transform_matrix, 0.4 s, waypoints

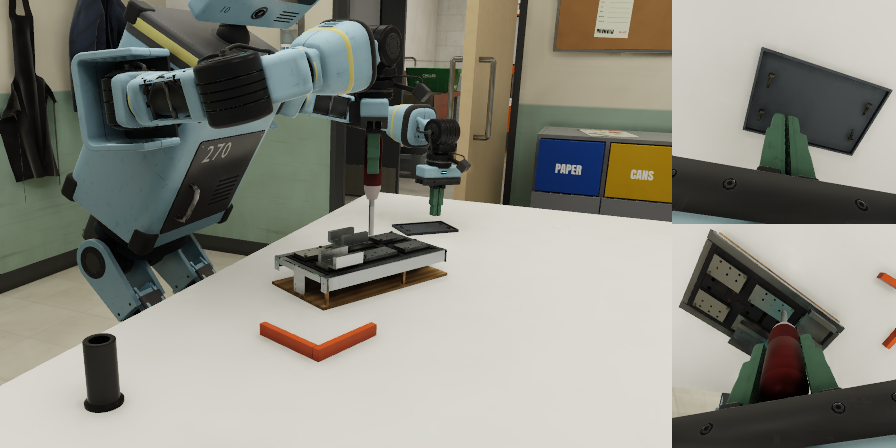R 482 -106 242, 0 4 -100, 33 -94 -4, 33. L 480 412 45, -2 -3 -100, -69 -72 3, 2. Base. Camera 851 -1163 422, -37 89 -25, 92 39 2
right matrix: 0.943 0.332 -0.002 0.482 0.332 -0.943 0.037 -0.106 0.011 -0.036 -0.999 0.242; gripper: 0.033
left matrix: 0.723 -0.691 -0.018 0.480 -0.691 -0.722 -0.027 0.412 0.005 0.032 -0.999 0.045; gripper: 0.002
base: 0.000 0.000 0.000

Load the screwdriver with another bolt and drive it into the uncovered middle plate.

right matrix: 0.942 0.336 0.005 0.540 0.307 -0.866 0.395 0.030 0.137 -0.370 -0.919 0.296; gripper: 0.000
left matrix: 0.953 -0.285 -0.101 0.500 -0.298 -0.942 -0.154 0.393 -0.051 0.177 -0.983 0.082; gripper: 0.000
